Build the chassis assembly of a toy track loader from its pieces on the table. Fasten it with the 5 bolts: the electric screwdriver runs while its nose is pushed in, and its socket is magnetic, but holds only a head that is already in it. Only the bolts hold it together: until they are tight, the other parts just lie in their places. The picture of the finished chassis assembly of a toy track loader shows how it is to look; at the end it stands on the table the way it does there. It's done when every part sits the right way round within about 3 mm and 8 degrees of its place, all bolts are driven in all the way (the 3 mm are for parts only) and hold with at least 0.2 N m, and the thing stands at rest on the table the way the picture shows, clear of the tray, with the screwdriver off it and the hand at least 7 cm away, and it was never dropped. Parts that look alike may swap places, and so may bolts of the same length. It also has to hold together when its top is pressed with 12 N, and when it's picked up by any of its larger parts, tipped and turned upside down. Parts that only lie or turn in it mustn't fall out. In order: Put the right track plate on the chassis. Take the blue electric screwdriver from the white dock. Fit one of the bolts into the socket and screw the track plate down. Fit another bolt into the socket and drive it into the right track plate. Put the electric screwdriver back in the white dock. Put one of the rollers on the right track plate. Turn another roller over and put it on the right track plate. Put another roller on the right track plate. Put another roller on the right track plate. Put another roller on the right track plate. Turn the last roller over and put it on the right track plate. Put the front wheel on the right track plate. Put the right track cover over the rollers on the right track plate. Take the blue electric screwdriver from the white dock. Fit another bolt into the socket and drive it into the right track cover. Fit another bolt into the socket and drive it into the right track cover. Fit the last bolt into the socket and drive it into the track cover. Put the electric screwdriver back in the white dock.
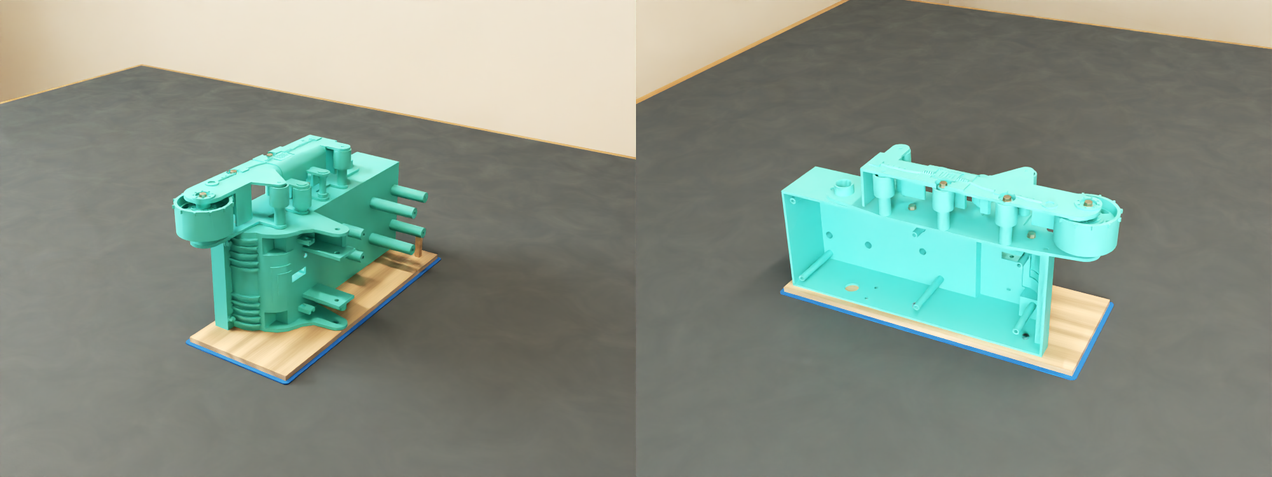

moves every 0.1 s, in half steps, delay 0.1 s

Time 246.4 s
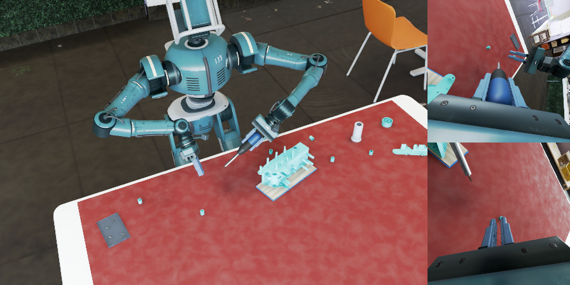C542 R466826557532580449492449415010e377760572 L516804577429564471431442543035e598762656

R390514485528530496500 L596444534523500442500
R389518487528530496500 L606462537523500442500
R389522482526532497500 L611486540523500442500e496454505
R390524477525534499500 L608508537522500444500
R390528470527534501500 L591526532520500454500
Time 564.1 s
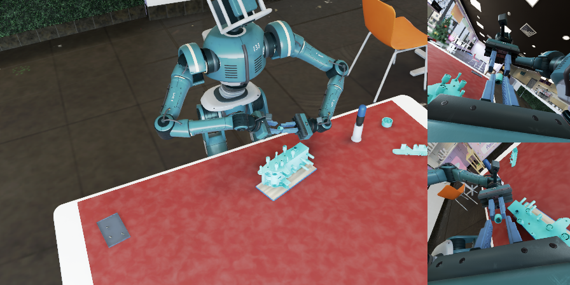C542 R552806602571558541525534409029e436780585 L553808606410473465477462590016e631795690

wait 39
R500502503
hold
R504504505
R507508508
R509510509
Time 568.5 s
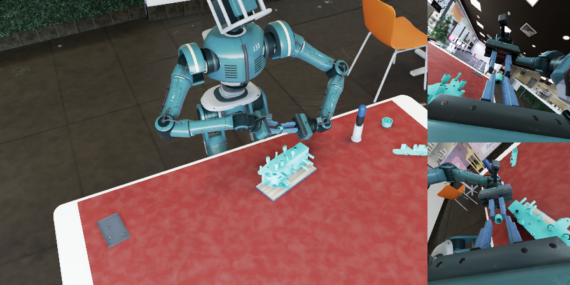C542 R552807603571558541525534409029e436780585 L553808606410474465477462590016e631795689

R510510507
R509508504
R506506502
R503504502
hold
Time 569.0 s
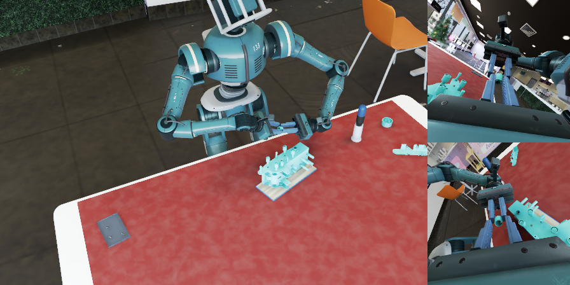C542 R554809604571558541525534409029e438781584 L553808606410474465477462590016e631795689

hold
R500498500499500502471
hold
R500500500500500500500
hold
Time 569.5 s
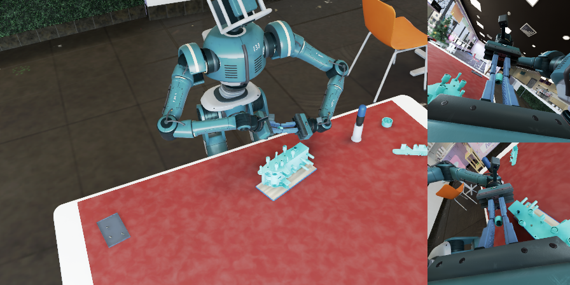C542 R554809604570558541525534409016e439781584 L553808606410474465477462590016e631795689

R500500500
hold
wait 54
L500500500498500499515
L500500500498500499513
hold
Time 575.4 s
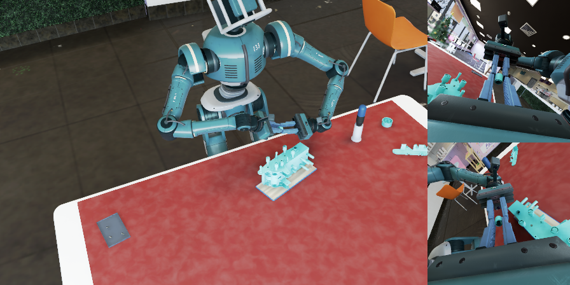C542 R554809604570558541525534409016e439781584 L553808606410474466477463590029e631795689

hold
hold
R497498498500500503500 L506502502
R493498492500500507500 L515504506501500498500
R490500483497500518500 L530508510504500491500
R488504476493500530500 L545510513508500479500
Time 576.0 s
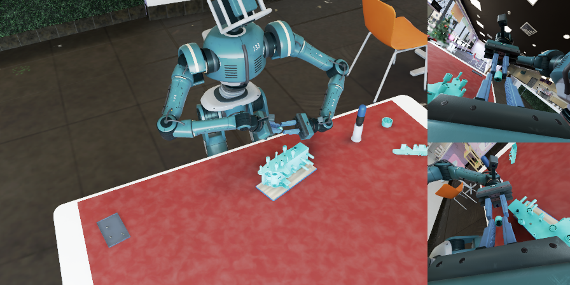C542 R553809603568561541523535409016e439780584 L555809606409475465476462590029e631795690

R488514469491502546500 L558510515514500463500
R489522465489502556500 L566510518519500450500
R493526462487504562500 L573508519523500442500
R494528464484506563500 L576506518523500438500
R495534466482506559500 L581504517524500436500
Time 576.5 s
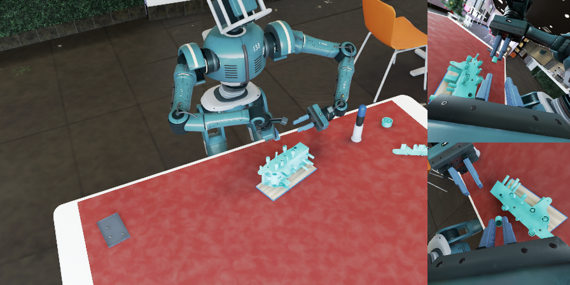C542 R550814595535588533506533406016e452768578 L572812611408518465460462583029e639777698

R496538472483504554500 L583502519526502434500
R497540478486504542500 L583498519526502434500
R496536485490504527500 L584494517524500436500
R498528493493502512500 L586492518524500436500
R500520497496500505500 L587490517526500434500
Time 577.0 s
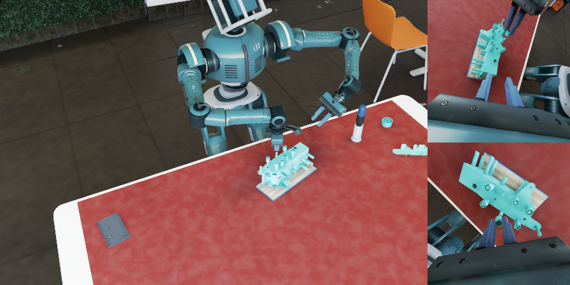C542 R548824588499598520491520402016e473762578 L597812616440577477439475575029e642760703

R502512501 L587488517526500434500
R500506500 L589484518524500436500e504480471
R500504500e500494500 L580482516523500442500
L569484514521500448500e501488468
R500502500 L549490511516500462500
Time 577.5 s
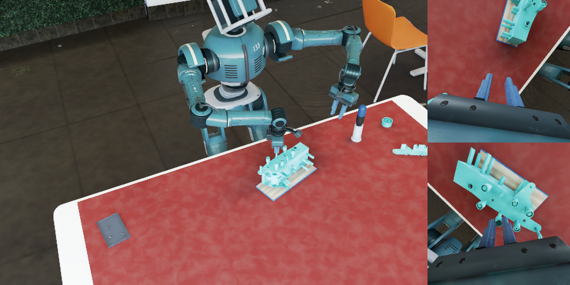C542 R549826588499598520491520402016e473762578 L618808620485599493430495571029e643756698

L530496507511500478500
L513496502505502489500
hold
L500502500
R501500498
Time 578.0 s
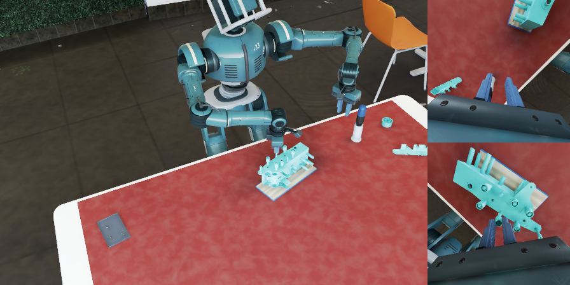C542 R549826588499598520491520402016e473762578 L624807622500600499430501572029e643756694

hold
R500500500
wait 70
R500502500
R500504500
R499506502
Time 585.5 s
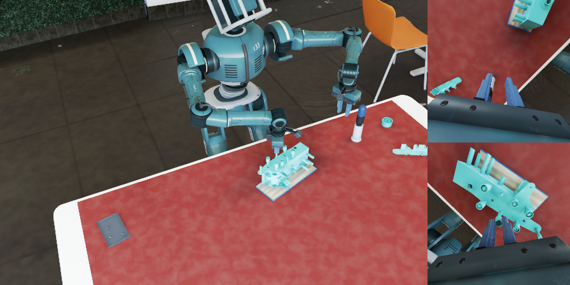C542 R549826588499598520491520402016e473762578 L624807622500600500430501572029e643756694

R500508503
R500508500
R500506500
R499504502
hold
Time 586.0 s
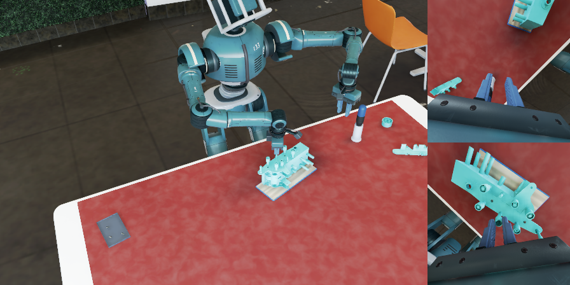C542 R549828588499598520491520402016e473763578 L624807622500600500430501572029e643756694

R499504504
R499504504499500502500
R499504504496500502500
R499502504492500501500
R501500506487500501500
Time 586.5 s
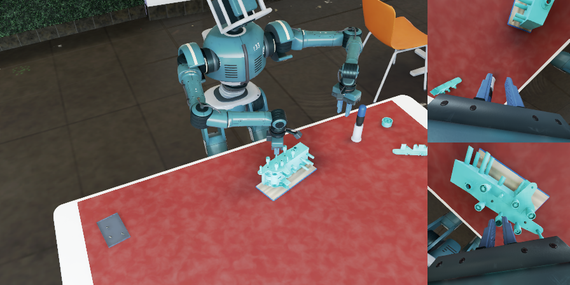C542 R549828589499598518491518402016e474763578 L624807622500600500430500572029e643756694

R501500506483500503500
R501500506483500503500
R500500503483498503500
R500500503486498502500
R502500501
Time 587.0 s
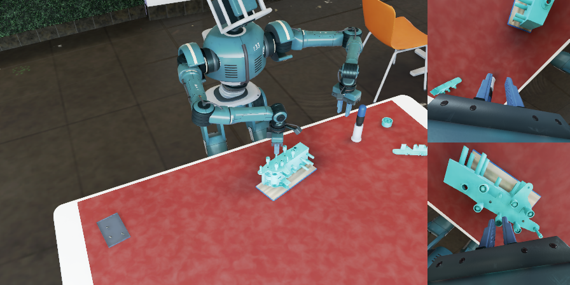C542 R549828589497600503491503400016e476760579 L624807622500600500430500572029e643756694

R500504500
R500508500
R500510500
R500510500
R500508500
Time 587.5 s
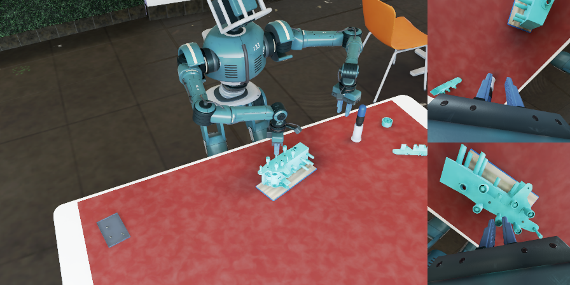C542 R549830589496600500491500400016e476760579 L624807622500600500430501572029e643756694

R500508500
R500508500
hold
hold
hold
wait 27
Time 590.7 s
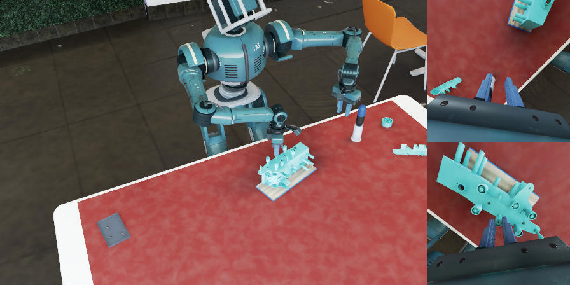C542 R549832589496600500491500400016e477761579 L624807622500600500430501572029e643756694

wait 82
R500500500500500500514 L502500501
R500500500500500500511 L508496506500502500500
L518492513498508499506
R500496500 L537486524500516497500
R498490499 L554482537499522494511
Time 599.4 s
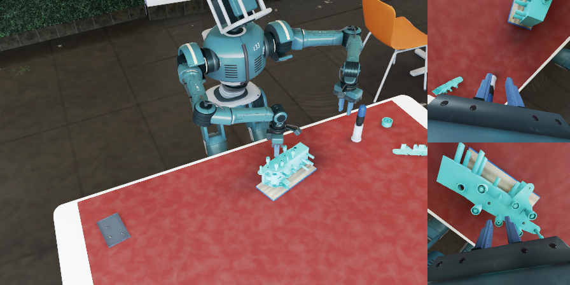C542 R549832589496600500491500400027e477761579 L626806624501600499433501574034e643755696

R485478494 L571482552499528494500
R467470488 L581488559498534493505
R441468479 L586496565499536492500
R421474472 L586508565500536490506
R406486466 L584522564501534491500
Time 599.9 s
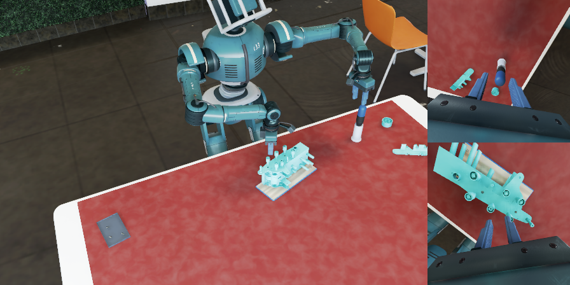C542 R537825585497600500491500400027e464757577 L649804640507600497460506591052e640753716

R398498463 L583534563501534491506
R396508463 L581546559501536491500
R398514463e399496516 L580556556500536490503
R400522464500500500500 L575566550500536490500e487502528
R400526464e408502527 L571572545503534490500
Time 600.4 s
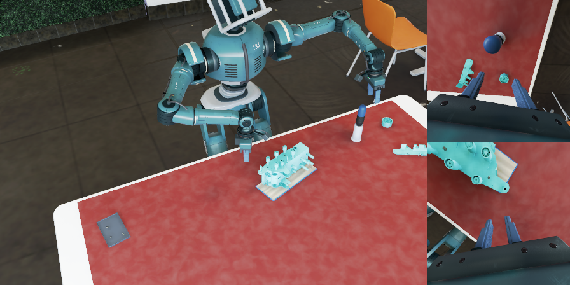C542 R513826576497600500491500400027e442756578 L668814654513599495488507599061e637751726

R402528465 L566578541503534490500
R406522463 L563576539503536490500
R409522468 L557584537503536490500
R421516469 L550588529503534490504
R444510479 L543592522503532490500
